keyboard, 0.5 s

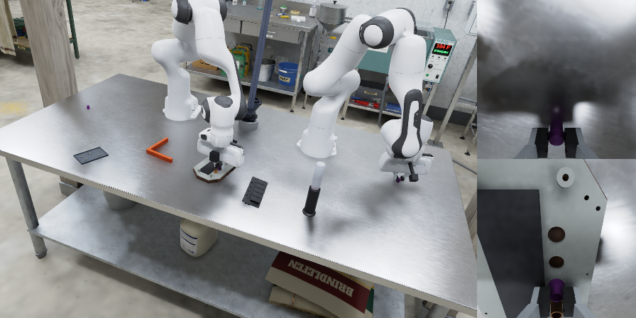R -9 809 1201, 0 100 -1, 86 -1 -52, 11. L 744 821 1222, 0 100 0, -100 0 1, 15. Camera 842, 5 54 84, 100 -8 0

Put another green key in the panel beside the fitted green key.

R> f1 s1 z11 L> r21 x15
